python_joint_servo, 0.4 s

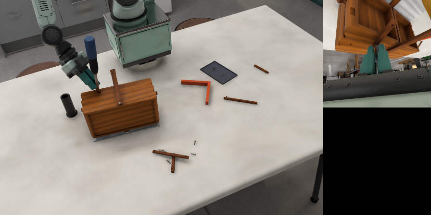R joints 96 47 45 123 17 27 -115, 311 -283 188, 49 39 -78, -63 77 -2, 10. Camera 1239 -337 920, -67 22 -70, 39 92 -8
arm.servo_j([1.667, 0.814, 0.787, 2.151, 0.293, 0.468, -2.000])
arm.gripper.move(0.010)

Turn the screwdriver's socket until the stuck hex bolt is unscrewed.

arm.servo_j([1.581, 0.858, 0.752, 2.001, 0.149, 0.703, -2.069])
arm.gripper.move(0.000)
